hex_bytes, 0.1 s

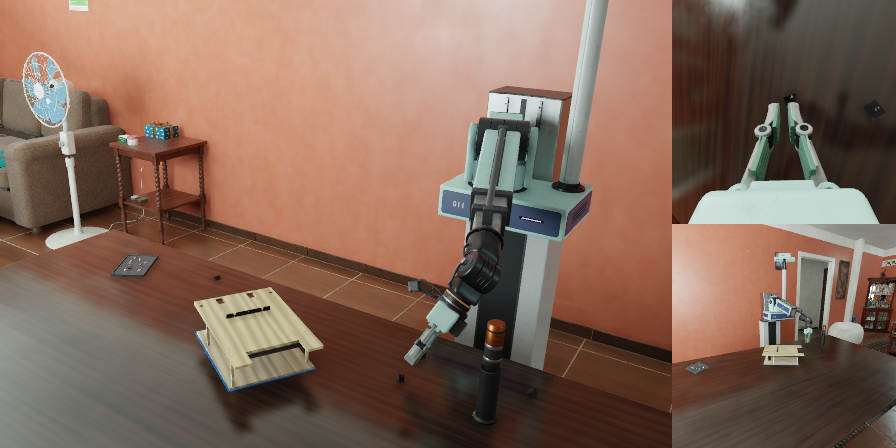R 185 733 1182, -58 80 -18, 33 42 85, 10. Base. Camera 792, 1 35 94, 100 -3 0

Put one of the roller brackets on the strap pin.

826810810824746968E54800800800
